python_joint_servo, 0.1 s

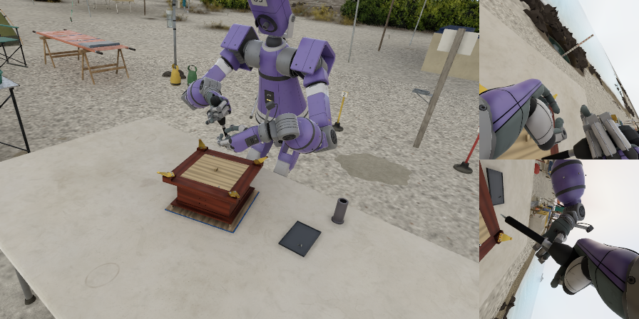R joints 63 20 -49 111 28 -38 -50, 557 95 354, 93 23 -30, -18 96 20, 0, tips 12 51 117, 20 32 117, 7 41 72, -10 39 69. L joints 48 31 -6 95 85 -73 59, 538 132 320, -13 -98 -17, -90 5 43, 3, tips 17 -34 107, 18 -60 108, 6 -43 74, -10 -40 66. Torso joints 477. Base. Camera 1281 745 763, -71 -51 -49, -61 79 7
right.servo_j([1.103, 0.348, -0.857, 1.946, 0.496, -0.668, -0.872])
right.gripper.move(0.000)
right.move_thumb(0.012, 0.051, 0.117)
right.move_index(0.020, 0.032, 0.117)
right.move_middle(0.007, 0.041, 0.072)
right.move_ring(-0.010, 0.039, 0.069)
left.servo_j([0.845, 0.549, -0.103, 1.665, 1.484, -1.278, 1.031])
left.gripper.move(0.003)
left.move_thumb(0.017, -0.034, 0.107)
left.move_index(0.018, -0.060, 0.108)
left.move_middle(0.006, -0.043, 0.074)
left.move_ring(-0.010, -0.040, 0.066)
torso.move(0.477)
base.move(0.000, 0.000, 0.000)

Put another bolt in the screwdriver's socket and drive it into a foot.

right.servo_j([1.069, 0.330, -0.929, 1.993, 0.450, -0.645, -0.932])
right.move_thumb(0.029, 0.070, 0.106)
right.move_index(0.022, 0.024, 0.112)
right.move_middle(0.007, 0.041, 0.069)
right.move_ring(-0.010, 0.039, 0.065)
left.servo_j([0.836, 0.592, -0.059, 1.656, 1.538, -1.315, 1.009])
left.move_middle(0.007, -0.043, 0.074)
